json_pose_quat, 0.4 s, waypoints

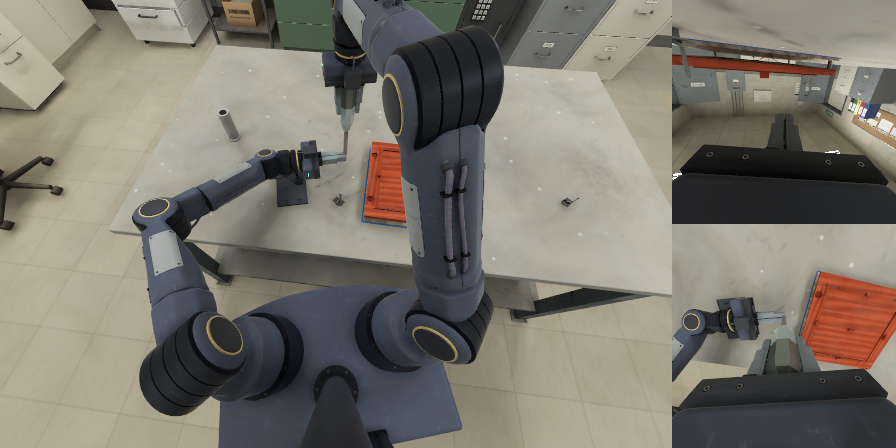R 560 -122 266, 0 1 -100, -2 -100 -1, 34. L 560 -112 94, -2 -100 0, 100 -2 0, 1. Base. Camera 37 -10 690, 45 -7 -89, -16 -99 0
{"right": {"position": [0.560, -0.122, 0.266], "rotation": [0.003, -1.000, 0.008, 0.000], "gripper": 0.034}, "left": {"position": [0.560, -0.112, 0.094], "rotation": [0.495, 0.505, 0.495, -0.506], "gripper": 0.001}, "base": [0.000, 0.000, 0.000]}

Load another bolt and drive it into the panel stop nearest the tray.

{"right": {"position": [0.560, -0.122, 0.267], "gripper": 0.001}, "left": {"rotation": [0.496, 0.505, 0.494, -0.506], "gripper": 0.007}}
